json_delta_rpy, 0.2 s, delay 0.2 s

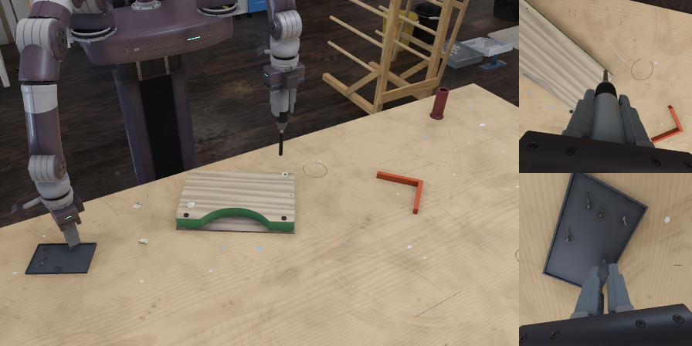R 457 -401 37, 0 0 -100, -99 -17 0, 12. L 470 188 253, -1 0 -100, 0 100 0, 32. Base. Camera 1415 -361 899, -70 35 -62, 46 89 -1

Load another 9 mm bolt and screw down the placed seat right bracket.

{"right": {"position": {"x": 0.0, "y": -2.2, "z": -1.1}, "rotation": {"roll": 0.0, "pitch": 0.0, "yaw": -0.2}}, "left": {"grip": 0.24}}
